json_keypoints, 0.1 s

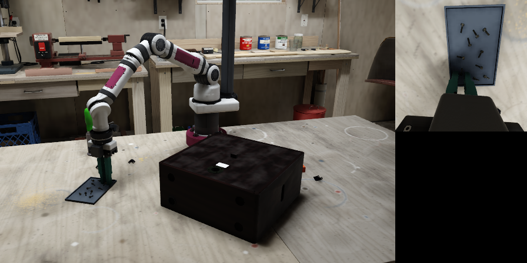R 271 -414 15, 0 0 -100, -58 -81 0, 11. Camera 1333 -389 553, -91 24 -34, 26 97 0
{"arm": {"points": [271.4, -414.4, 135.0, 280.2, -401.7, 15.0, 262.1, -426.9, 15.0]}}

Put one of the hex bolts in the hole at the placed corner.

{"arm": {"points": [271.7, -413.4, 136.0, 280.5, -400.7, 16.0, 262.4, -425.9, 16.0]}}
